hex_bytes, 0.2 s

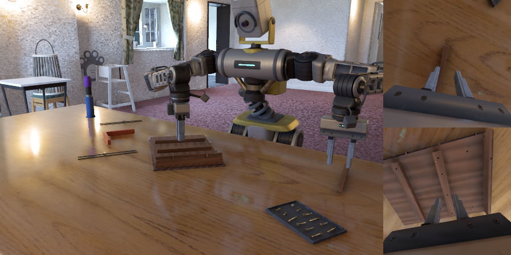R -39 319 1080, 0 100 0, 17 0 -98, 29. L 404 323 841, 0 100 0, -86 0 50, 36. Base. Camera 1151, 0 26 97, 100 0 0

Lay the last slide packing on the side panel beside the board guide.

800800800800800800BC380577F842800800800ABF800800800
